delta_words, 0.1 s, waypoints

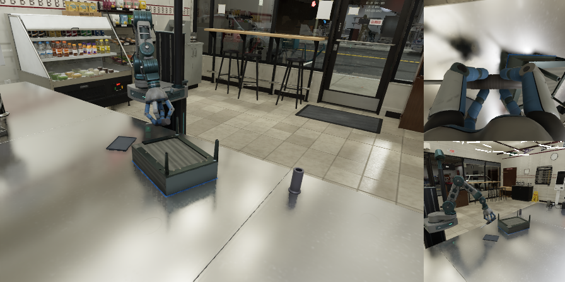R -224 478 1269, 22 93 -30, -7 -30 -95, 40, tips 0 -30 155, 29 0 155, 0 29 155, -29 0 155. Base. Camera 1358, 2 41 91, 100 -5 0

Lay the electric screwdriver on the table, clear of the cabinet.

R left 15 down 53 away 22 tipaway 12 ccw 2 tipleft 10 close 15t501515494i467502481m506468481r530502483 B500500500
